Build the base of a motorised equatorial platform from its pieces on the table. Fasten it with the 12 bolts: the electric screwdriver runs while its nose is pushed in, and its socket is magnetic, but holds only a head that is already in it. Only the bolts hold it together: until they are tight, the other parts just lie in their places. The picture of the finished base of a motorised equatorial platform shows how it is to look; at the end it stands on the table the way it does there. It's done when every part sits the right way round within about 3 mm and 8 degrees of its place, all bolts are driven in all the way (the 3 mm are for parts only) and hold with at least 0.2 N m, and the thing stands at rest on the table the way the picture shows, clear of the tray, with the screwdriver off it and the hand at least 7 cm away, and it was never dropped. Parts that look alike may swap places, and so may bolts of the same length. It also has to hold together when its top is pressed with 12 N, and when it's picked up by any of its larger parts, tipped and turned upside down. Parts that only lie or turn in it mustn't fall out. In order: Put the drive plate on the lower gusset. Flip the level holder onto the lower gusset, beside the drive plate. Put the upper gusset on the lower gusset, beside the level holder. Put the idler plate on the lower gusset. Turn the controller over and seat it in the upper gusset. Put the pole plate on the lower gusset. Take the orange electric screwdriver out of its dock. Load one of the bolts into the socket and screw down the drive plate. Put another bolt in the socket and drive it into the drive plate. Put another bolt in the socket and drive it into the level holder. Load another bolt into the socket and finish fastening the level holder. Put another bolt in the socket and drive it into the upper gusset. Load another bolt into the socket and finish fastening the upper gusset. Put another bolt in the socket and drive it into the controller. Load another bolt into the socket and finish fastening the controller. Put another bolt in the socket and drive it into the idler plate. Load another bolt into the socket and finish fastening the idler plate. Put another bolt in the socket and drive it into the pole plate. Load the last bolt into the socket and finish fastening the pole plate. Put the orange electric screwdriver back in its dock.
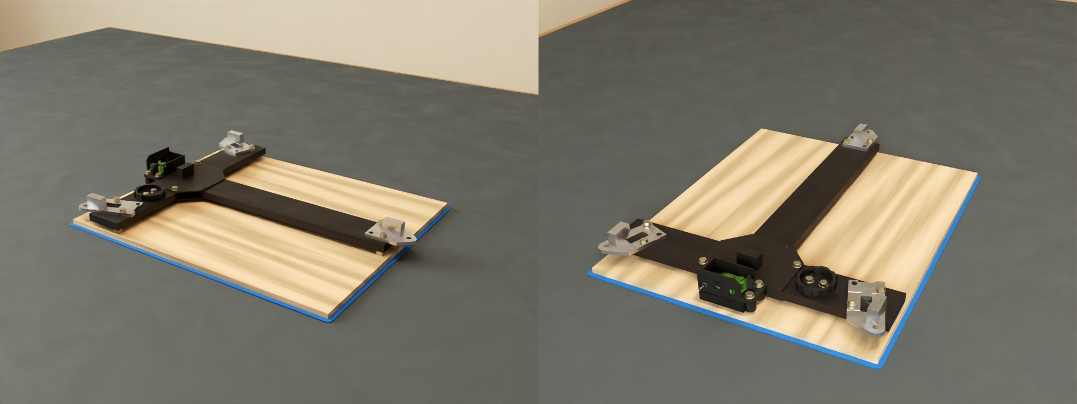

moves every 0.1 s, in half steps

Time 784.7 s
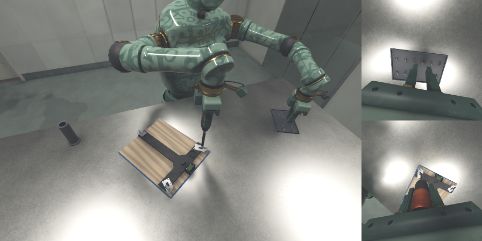C547 R521614356499600500501500400036e456571383 L626656396500600500477500403022e633602470

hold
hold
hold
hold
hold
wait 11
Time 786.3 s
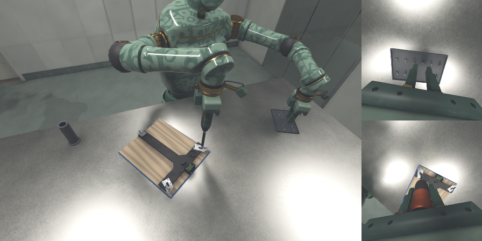C547 R521614356499600500501500400036e456571383 L626656396500600500477500403022e633602470

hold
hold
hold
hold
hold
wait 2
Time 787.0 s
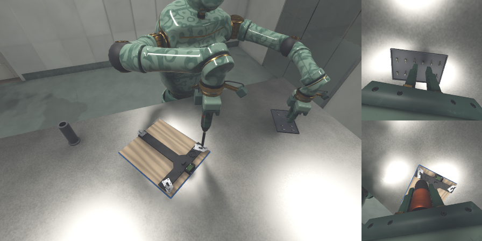C547 R521614356499600500501500400036e456571383 L626656396500600500477500403022e633602470

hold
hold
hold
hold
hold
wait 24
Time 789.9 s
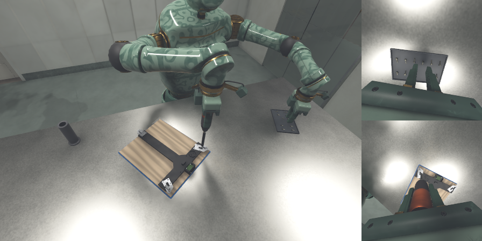C547 R521614356499600500501500400036e456571383 L626656396500600500477500403022e633602470

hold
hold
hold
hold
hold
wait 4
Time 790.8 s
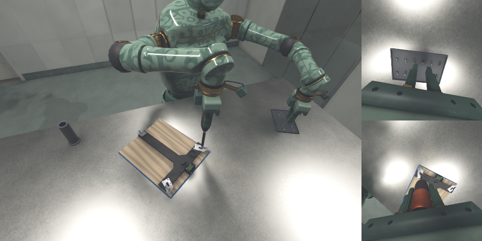C547 R521614356499600500501500400036e456571383 L626656396500600500477500403022e633602470

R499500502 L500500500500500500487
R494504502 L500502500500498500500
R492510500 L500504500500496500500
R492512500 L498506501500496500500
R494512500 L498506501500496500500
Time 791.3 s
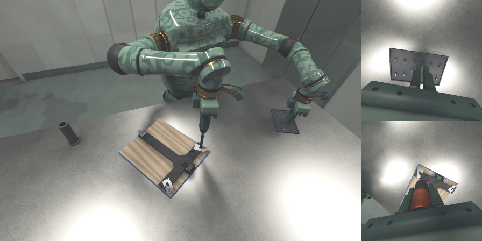C547 R520617356499600500501500400036e454572382 L626658396500600500480500402007e633603469

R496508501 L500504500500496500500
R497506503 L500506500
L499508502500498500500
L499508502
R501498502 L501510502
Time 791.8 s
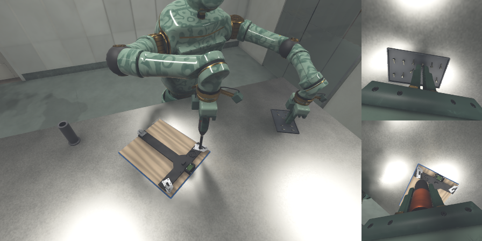C547 R520619356499600500501500400036e453574382 L626660396500600500482500402007e632604469

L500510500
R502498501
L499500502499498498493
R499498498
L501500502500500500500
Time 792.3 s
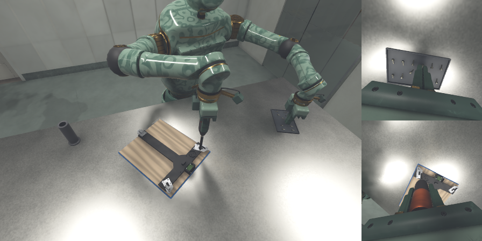C547 R520619355499600500501500400036e454574382 L626661396501600500483500402002e632605469

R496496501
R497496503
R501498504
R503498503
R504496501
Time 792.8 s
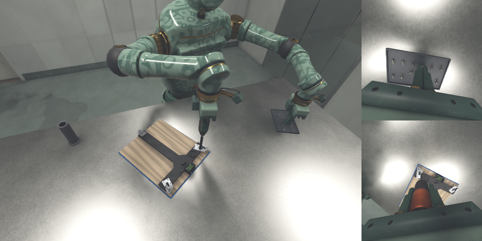C547 R520620355499600500501500400036e454574382 L626661396500600500482500402002e632605469

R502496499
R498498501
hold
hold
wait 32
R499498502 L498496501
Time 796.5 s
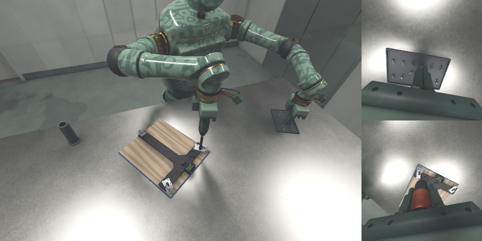C547 R520620355499600500501500400036e454574382 L626661396500600500482500402002e632605469

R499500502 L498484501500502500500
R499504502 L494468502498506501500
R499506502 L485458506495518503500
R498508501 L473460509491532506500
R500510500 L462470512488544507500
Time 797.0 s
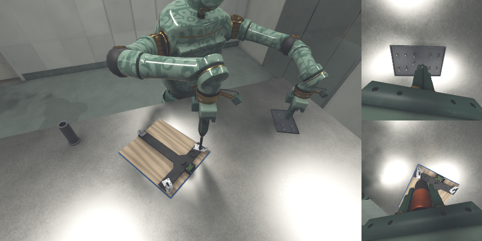C547 R520621356499600500501500400036e453575382 L622653397497600495465494407002e634602472

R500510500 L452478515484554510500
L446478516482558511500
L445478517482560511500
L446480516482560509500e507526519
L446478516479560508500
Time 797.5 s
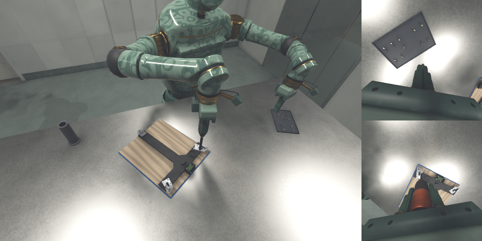C547 R520621355499600500501500400036e453575382 L606647402482597483422475443002e639607479

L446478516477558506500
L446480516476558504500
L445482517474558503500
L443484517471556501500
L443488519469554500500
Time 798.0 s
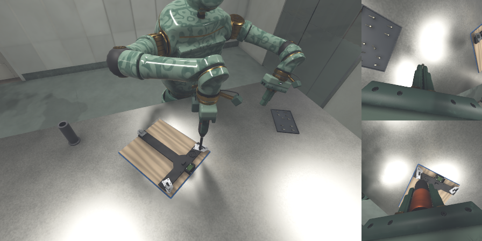C547 R520621355499600500501500400036e453575382 L590641407468591472406466500002e640614484

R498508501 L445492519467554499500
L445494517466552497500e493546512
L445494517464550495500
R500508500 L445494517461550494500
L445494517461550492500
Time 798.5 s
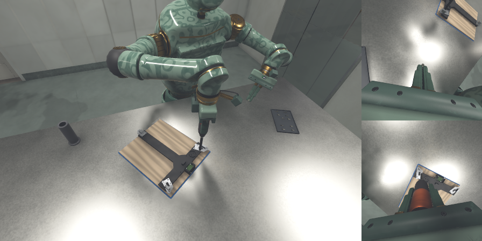C547 R520622355499600500501500400036e453575382 L575640413455581461418481555002e638625488

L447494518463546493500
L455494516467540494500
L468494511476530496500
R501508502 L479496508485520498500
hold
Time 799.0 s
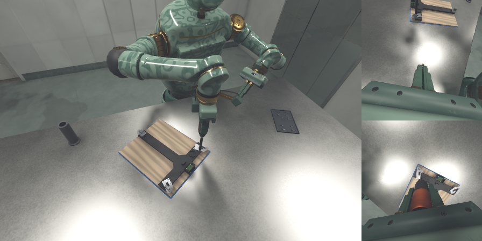C547 R520622356499600500501500400036e453575382 L566639416447573457438500578002e635633489

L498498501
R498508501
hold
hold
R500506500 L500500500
